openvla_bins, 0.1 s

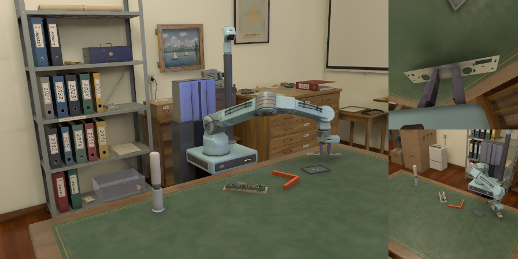R 664 116 1755, 4 97 24, -99 0 17, 25. Base. Camera 608, -4 -97 -24

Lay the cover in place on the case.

115 129 117 129 154 134 54 128 128 128
